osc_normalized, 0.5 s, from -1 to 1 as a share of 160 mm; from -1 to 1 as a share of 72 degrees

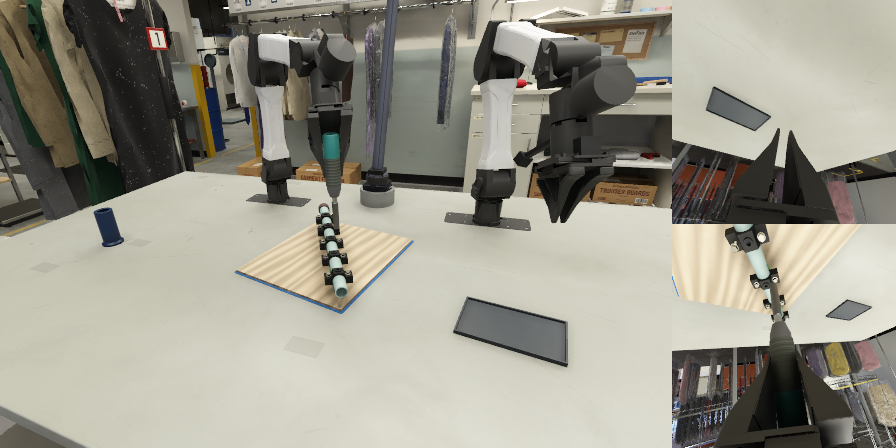R 339 4 190, 63 32 -71, -44 90 2, 31. L 312 402 128, 40 14 -91, -32 95 0, 12. Camera 971 268 381, -84 -35 -41, -37 93 -4

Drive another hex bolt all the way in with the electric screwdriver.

[-0.157, -0.288, 0.013, 0.024, 0.055, -0.012, 0.45, 0.000, 0.000, 0.000, 0.000, 0.000, 0.000, 0.67]
